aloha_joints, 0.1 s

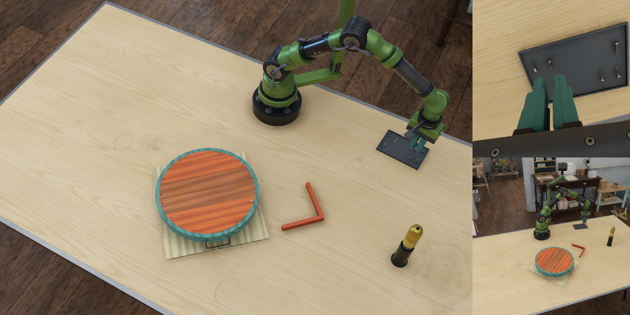R joints -43 39 7 87 -23 64 -90, 324 358 62, 0 0 -100, -82 -57 0, 11. Camera 1132 -463 1468, -54 15 -83, 28 96 -1
[-0.745, 0.680, 0.130, 1.525, -0.402, 1.109, -1.575, 0.12]

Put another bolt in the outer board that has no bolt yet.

[-0.724, 0.706, 0.131, 1.545, -0.392, 1.054, -1.577, 0.12]
